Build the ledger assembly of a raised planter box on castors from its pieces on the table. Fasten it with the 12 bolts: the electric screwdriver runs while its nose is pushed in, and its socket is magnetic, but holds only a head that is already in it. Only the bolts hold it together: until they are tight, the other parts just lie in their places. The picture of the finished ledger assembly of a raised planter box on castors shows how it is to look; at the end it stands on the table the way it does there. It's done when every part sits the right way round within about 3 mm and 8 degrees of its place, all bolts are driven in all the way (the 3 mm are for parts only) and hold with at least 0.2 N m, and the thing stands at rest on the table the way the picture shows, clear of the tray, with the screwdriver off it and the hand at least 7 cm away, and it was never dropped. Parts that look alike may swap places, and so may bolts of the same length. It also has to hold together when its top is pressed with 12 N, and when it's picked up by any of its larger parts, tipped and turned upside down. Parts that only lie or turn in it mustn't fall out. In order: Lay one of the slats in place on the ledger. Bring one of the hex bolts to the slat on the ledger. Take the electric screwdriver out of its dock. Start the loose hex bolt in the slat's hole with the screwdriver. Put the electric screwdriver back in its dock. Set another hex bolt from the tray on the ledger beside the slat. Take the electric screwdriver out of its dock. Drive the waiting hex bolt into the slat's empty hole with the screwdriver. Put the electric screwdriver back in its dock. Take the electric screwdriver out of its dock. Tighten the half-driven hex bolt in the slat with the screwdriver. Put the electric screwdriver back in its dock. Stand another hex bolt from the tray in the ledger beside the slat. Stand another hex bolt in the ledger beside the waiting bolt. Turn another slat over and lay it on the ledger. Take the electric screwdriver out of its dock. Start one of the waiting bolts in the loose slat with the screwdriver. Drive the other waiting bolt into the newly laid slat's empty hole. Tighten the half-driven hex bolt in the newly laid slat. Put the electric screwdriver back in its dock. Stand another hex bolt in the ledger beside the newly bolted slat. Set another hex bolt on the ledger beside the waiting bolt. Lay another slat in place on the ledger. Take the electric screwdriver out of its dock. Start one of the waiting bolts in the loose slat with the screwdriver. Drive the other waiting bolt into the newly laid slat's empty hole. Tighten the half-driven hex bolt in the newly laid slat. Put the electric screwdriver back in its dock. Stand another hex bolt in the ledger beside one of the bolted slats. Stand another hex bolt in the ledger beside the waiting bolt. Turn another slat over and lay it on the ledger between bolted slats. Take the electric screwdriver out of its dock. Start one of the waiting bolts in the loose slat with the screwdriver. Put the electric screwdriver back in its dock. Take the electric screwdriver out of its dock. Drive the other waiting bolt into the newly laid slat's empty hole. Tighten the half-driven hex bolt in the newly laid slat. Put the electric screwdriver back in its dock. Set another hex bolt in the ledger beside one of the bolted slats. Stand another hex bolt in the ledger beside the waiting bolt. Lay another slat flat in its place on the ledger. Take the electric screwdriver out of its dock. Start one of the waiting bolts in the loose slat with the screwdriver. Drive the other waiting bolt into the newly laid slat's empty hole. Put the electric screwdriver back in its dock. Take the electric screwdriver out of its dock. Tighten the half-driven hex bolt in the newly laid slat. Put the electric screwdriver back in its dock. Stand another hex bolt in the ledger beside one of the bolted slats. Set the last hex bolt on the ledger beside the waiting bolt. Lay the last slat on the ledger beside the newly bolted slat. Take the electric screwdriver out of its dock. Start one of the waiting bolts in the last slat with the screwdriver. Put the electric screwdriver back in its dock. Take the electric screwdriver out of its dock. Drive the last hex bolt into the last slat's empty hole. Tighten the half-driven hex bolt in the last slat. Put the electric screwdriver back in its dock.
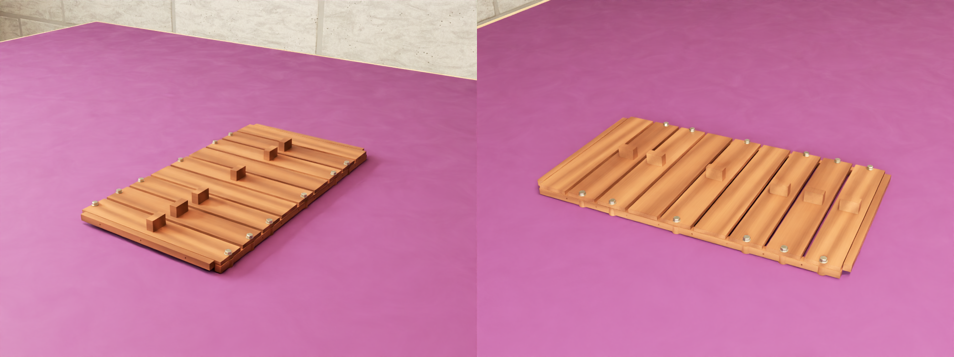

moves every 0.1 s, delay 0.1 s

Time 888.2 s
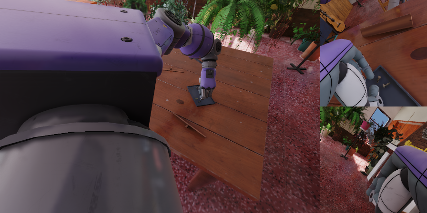C550 R620595222540584536562446556000t521544580i517547624m506544575r490540566e537574135 L553608365499600491507509599005t517467606i518439608m506457574r490459566e506532356 E578550

L496504500
L496504500500501500500
L497504500
L497504499500501500500
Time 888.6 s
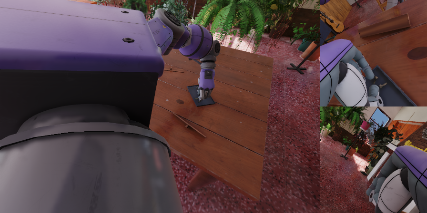C550 R620595222540584536562446556000t521544580i517547624m506544575r490540566e537574135 L552609365499600491509509599005t517467606i518439608m506457574r490459566e506532356 E578550

L497505499
L497505500501501500500
L498504500
L498504500500501500500
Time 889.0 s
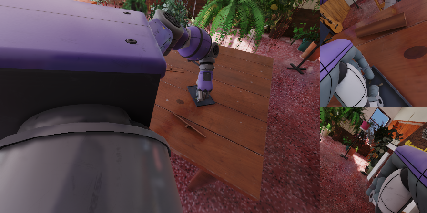C550 R620595222540584536562446556000t521544580i517547624m506544575r490540566e537574135 L551611364499600491510509599005t517467606i518439608m506457574r490459566e505533356 E578550

L498505500
L499506500
L500506500
L500505500
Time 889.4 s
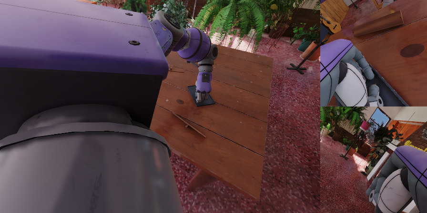C550 R620595222540584536562446556000t521544580i517547624m506544575r490540566e537574135 L550613364499600492511508599005t517467606i518439608m506457574r490459566e505534356 E578550

L500500500t500500501
hold
hold
hold
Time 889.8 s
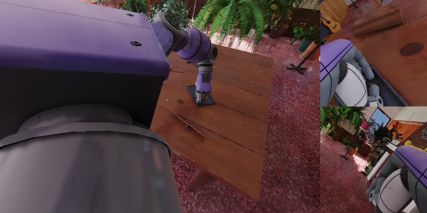C550 R620595222540584536562446556000t521544580i517547624m506544575r490540566e537574135 L550614364499600492511508599004t517467606i518439608m506457574r490459566e506534356 E578550

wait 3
L500502499t500499500i500501500
L500504499t501497499i501503499m500500498r500500498
L500504499500501500500t501496498i501504498m500500497r500500497
Li501504498m500500497
Lt500498500m500500497r500500497
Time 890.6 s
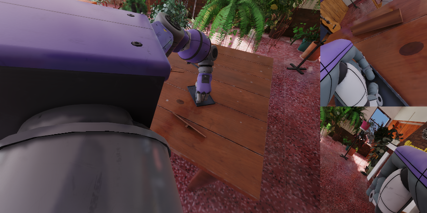C550 R620595222541584536562446556000t521544580i517547624m506544575r490540566e537574135 L550614364499600492512508599000t518464604i519442606m507457572r490459564e506534356 E578550

Li500502500m500500497r500500497
L500499500t500499501m500500497
L500502500t500498501i500502500m500500497r500499497
Lt500498500m500500497
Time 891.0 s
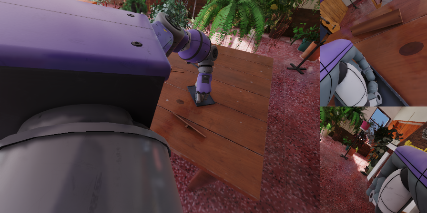C550 R620595222540584536562446556000t521544580i517547624m506544575r490540566e537574135 L550614364499600492512508599000t518462604i519444606m507457568r490459561e506534355 E578550

Lt500498500i500502500m500500497r500499497
Lm500500497r500499497
hold
Lt500498500i500502500m500499498r500499498
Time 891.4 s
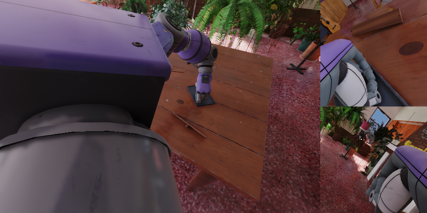C550 R620595222541584536562446556000t521544580i517547624m506544575r490540566e537574135 L550615364499600492512508599000t518460604i519446606m507457565r490458557e506535355 E578550

hold
Lm500499499
L500501500m500499499
L500500500
hold
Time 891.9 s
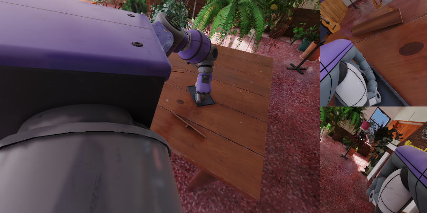C550 R620595222540584536562446556000t521544580i517547624m506544575r490540566e537574135 L550614364499600492512508599000t518460604i519446606m507455563r490457556e506535355 E578550

L500499500i500502499
Lt500497499
L500498500i500503499
hold
L499497500
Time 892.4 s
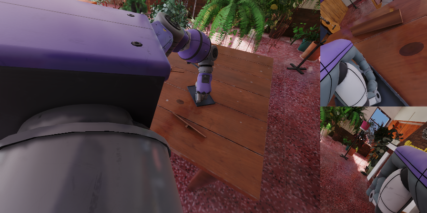C550 R620595222540584536562446556000t521544580i517547624m506544575r490540566e537574135 L550614364499600492512508599000t518459605i519446606m507455562r490457556e506534356 E578550

L499496500
L500495500
L501494500
L501492500
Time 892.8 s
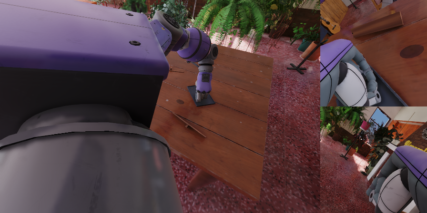C550 R620595222541584536562446556000t521544580i517547624m506544575r490540566e537574135 L550612364499600492512508599000t518460605i519446607m507455562r490457556e505533356 E578550

L500492500
L500493500
L500496500
hold
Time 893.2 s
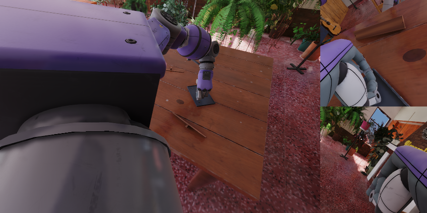C550 R620595222541584536562446556000t521544580i517547624m506544575r490540566e537574135 L550609364499600492512508599000t518460605i519446607m507455562r490457556e503532356 E578550

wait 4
R500499500 L500499499
R500491500 L500493496500499500500
R500481500 L502486492500498500500
R499469500 L505486478500495500500
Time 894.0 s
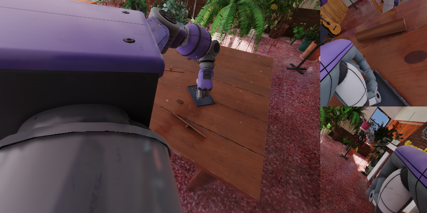C550 R620594222540584536562446556000t521544580i517547624m506544575r490540566e537573134 L550609364499600492512508599000t518460605i519446607m507455562r490457556e502531357 E578550

R500459500 L509490464500492500500
R500455500 L511494455500490500500
R501454500 L511495451499490500500e486494502
R501452499 L511494449499490500500
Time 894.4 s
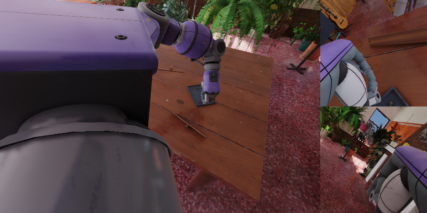C550 R620578222541584536562446556000t521544580i517547624m506544575r490540566e542568133 L554603350500600493501507600000t518460605i519446607m507455562r490457556e495529358 E578550

R500454498 L510494452499490500500
R499455498 L511494452500489500500
R500459499 L513495452500489500500
R500471501 L516496453499490499500
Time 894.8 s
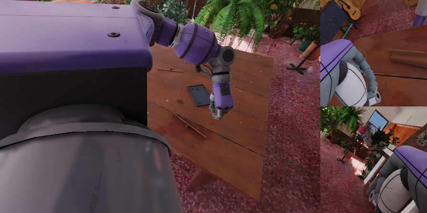C550 R620558221541584536562446556000t521544580i517547624m506544575r490540566e549560132 L558601329501600493486507599000t518459605i519446607m507455562r490457556e491527359 E578550

R500485501 L519498453499490499500e515497499
R500496501 L520498455500490500500
L522497454500490500500
L524498456500490500500
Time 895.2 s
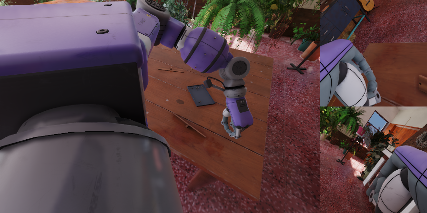C550 R620549221540584536562446556000t521544580i517547624m506544575r490540566e553557133 L566599309502600493471507596000t518459605i519446607m507455562r490457556e497526358 E578550

L527500458499490499500
L530500460500490499500t501497499e538494489
L531499461500491500500
L532497462500491499500
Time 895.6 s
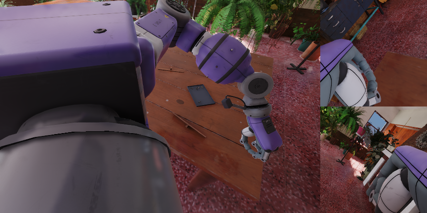C550 R620549221541584536562446556000t521544580i517547624m506544575r490540566e553557133 L576599293503600493459507591000t518459605i519446607m507455562r490457556e511525355 E578550

L531497463500491499500e541488479
L533497463500491500500
L536497463500491500500
L537498464500491499500
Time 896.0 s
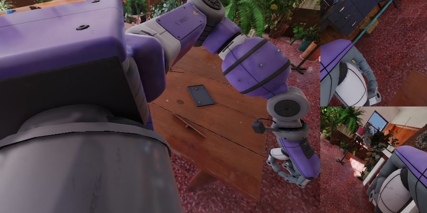C550 R620550221541584536562446556000t521544580i517547624m506544575r490540566e553558133 L591598275503600494446507584000t518459605i519446607m507455562r490457556e530521346 E578550

L536497467500491499500e536489466
R500499500 L536497467501491499500
L537496467501491499500
L536497469500492499500
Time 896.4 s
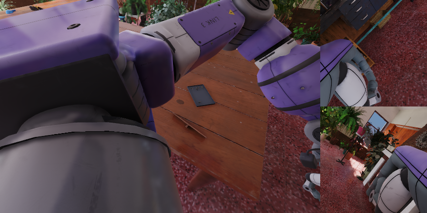C550 R620550221541584536562446556000t521544580i517547624m506544575r490540566e553557133 L605597262504600494437507577000t518459605i519446607m507455562r490457556e546517331 E578550

L534497470500492500500t500497498
L528497476500493500500
L520498483501495499500e512499477
L512500492
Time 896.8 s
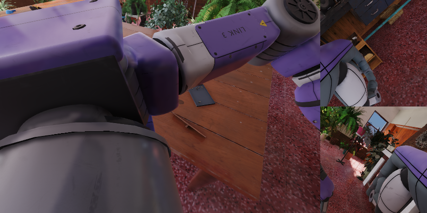C550 R620549221541584536562446556000t521544580i517547624m506544575r490540566e553557133 L620595248504600495428506569000t518459605i519446607m507455562r490457556e555518317 E578550

L505500498500499499500
hold
hold
hold
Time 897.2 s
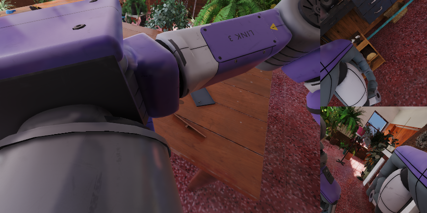C550 R620549221541584536562446556000t521544580i517547624m506544575r490540566e553557133 L623595245505600495426507567000t518459605i519446607m507455562r490457556e557518314 E578550

hold
B500501501
B499503502
B498505502
B498507503
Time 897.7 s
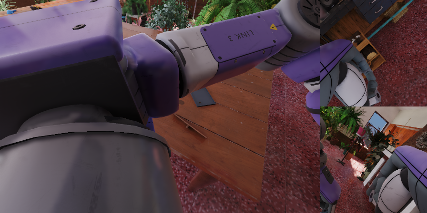C550 R620549221540584536562446556000t521544580i517547624m506544575r490540566e553557133 L623595245505600496426507567000t518459605i519446607m507455562r490457556e557518314 E578550

B497508504
L500500500 B497509505
B496511506
B496513507
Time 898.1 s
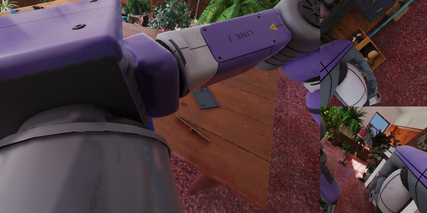C550 R620549221540584536562446556000t521544580i517547624m506544575r490540566e553557132 L623595245505600496426507567000t518459605i519446607m507455562r490457556e557518313 E578550

B495514507
B495516508
B494518509
B494519510
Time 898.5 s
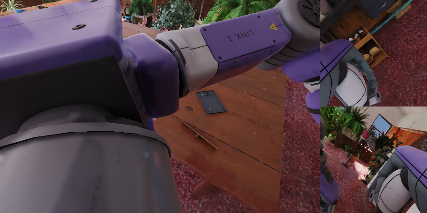C550 R620549221540584536562446556000t521544580i517547624m506544575r490540566e553557132 L623595245505600496426507567000t518459605i519446607m507455562r490457556e558518313 E578550

B493520511
B493521512
B492523512
B492525513
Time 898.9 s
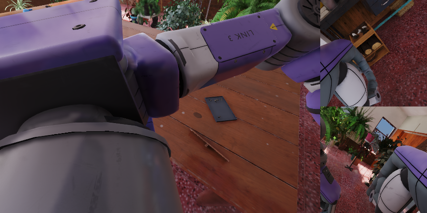C550 R620549221540584536562446556000t521544580i517547624m506544575r490540566e553557132 L623595245505600496426507567000t518459605i519446607m507455562r490457556e558518312 E578550

B492526513
B491527514
B490528515
B490529515
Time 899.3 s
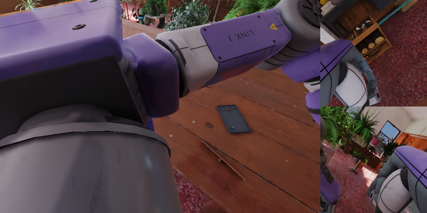C550 R620549221540584536562446556000t521544580i517547624m506544575r490540566e553557131 L623595245505600495426507567000t518459605i519446607m507455562r490457556e558518312 E578550

B490530516
B489532517
B489533517
B489534517
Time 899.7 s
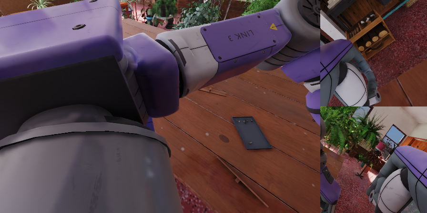C550 R620549221540584536562446556000t521544580i517547624m506544575r490540566e552557133 L623595245505600496426507567000t518459605i519446607m507455562r490457556e557518314 E578550

B488534518
B487536519
B487536519
B487537520
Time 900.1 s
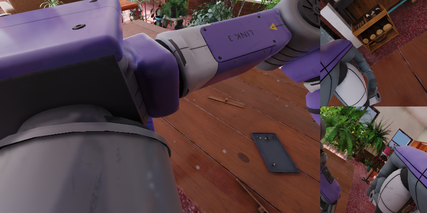C550 R620549221540584536562446556000t521544580i517547624m506544575r490540566e553557133 L623595245505600495426507567000t518459605i519446607m507455562r490457556e557518314 E578550

R500500500 B488537520
B487538520
B487540521
B486540521
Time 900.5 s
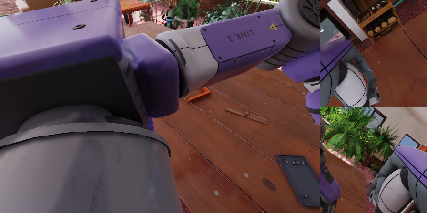C550 R620549221540584536562446556000t521544580i517547624m506544575r490540566e553557130 L623595245505600495426507567000t518459605i519446607m507455562r490457556e558518311 E578550

B486541521
B486541521
B486541522
B486541522
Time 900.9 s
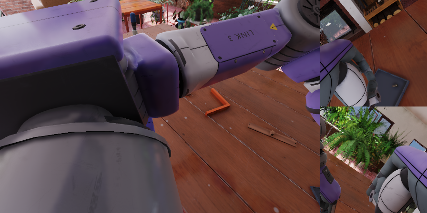C550 R620549221540584536562446556000t521544580i517547624m506544575r490540566e553557130 L623595245505600495426507567000t518459605i519446607m507455562r490457556e559518311 E578550

B486540521
B486541521
B486541522
B485542523
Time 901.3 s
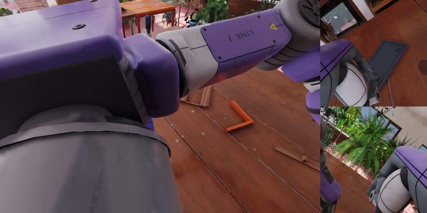C550 R620549221540584536562446556000t521544580i517547624m506544575r490540566e553557130 L623595245505600496426507567000t518459605i519446607m507455562r490457556e559518311 E578550

B486541522
B486542521
B486540521
B485541522
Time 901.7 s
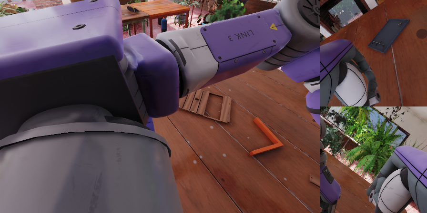C550 R620549221540584536562446556000t521544580i517547624m506544575r490540566e553557130 L623595245505600495426507567000t518459605i519446607m507455562r490457556e559518311 E578550

B486541522
B486541521
B487539520
B486540521
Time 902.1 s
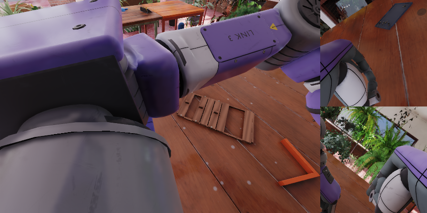C550 R620549221540584536562446556000t521544580i517547624m506544575r490540566e553557130 L623595245505600495426507567000t518459605i519446607m507455562r490457556e559518311 E578550

B486539521
B487538520
B487537520
B488537519
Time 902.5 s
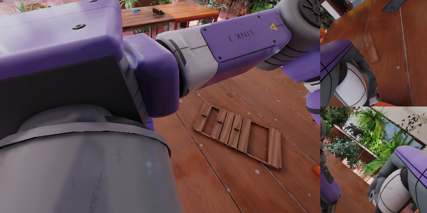C550 R620549221541584536562446556000t521544580i517547624m506544575r490540566e553557133 L623595245505600495426507567000t518459605i519446607m507455562r490457556e557518314 E578550

B488536518
B488535518
B488534518
B489533518
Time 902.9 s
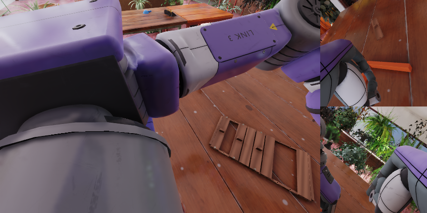C550 R620549221540584536562446556000t521544580i517547624m506544575r490540566e553557133 L623595245505600495426507567000t518459605i519446607m507455562r490457556e557518314 E578550

B489532517
B489531517
B490530516
B490529515
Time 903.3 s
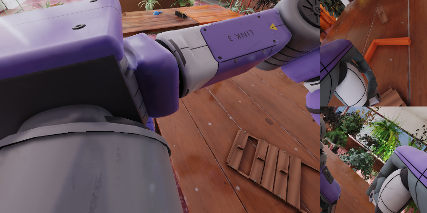C550 R620549221540584536562446556000t521544580i517547624m506544575r490540566e553557133 L623595245505600495426507567000t518459605i519446607m507455562r490457556e557518314 E578550

B491528514
B491527514
B492525513
B492524513
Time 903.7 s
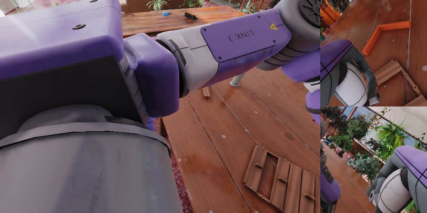C550 R620549221541584536562446556000t521544580i517547624m506544575r490540566e553557131 L623595245505600495426507567000t518459605i519446607m507455562r490457556e558518312 E578550

B492523512
B493521511
B493520510
B494519510
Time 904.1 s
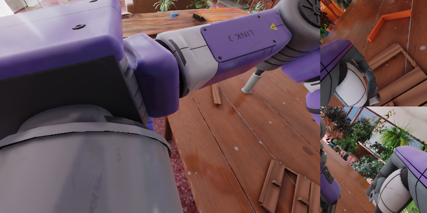C550 R620549221541584536562446556000t521544580i517547624m506544575r490540566e553557133 L623595245505600495426507567000t518459605i519446607m507455562r490457556e557518314 E578550

B494517509
B495516509
B495514508
B496512506
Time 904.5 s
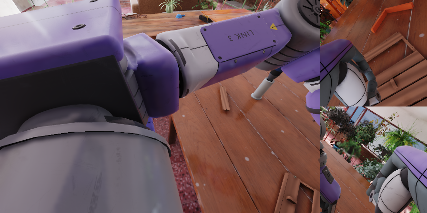C550 R620549221541584536562446556000t521544580i517547624m506544575r490540566e553557132 L623595245505600495426507567000t518459605i519446607m507455562r490457556e558518313 E578550

B496511505
B497509505
B498507504
B498506503
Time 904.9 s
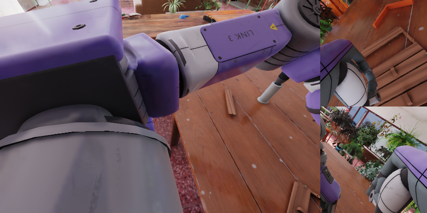C550 R620549221541584536562446556000t521544580i517547624m506544575r490540566e553557132 L623595245505600495426507567000t518459605i519446607m507455562r490457556e557518313 E578550

B499505502
hold
hold
hold
